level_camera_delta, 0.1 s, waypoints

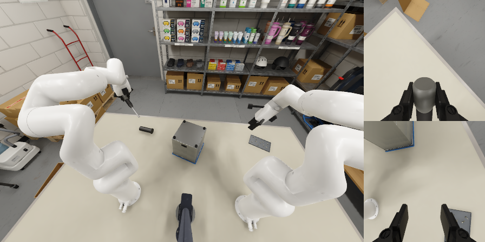R 449 578 512, -43 90 -7, 44 28 85, 55. L -406 515 719, -20 95 23, 75 0 66, 34. Camera 1568, 0 73 68, 100 0 0

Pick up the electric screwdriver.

R455476503505492520500 L528474499508517505486
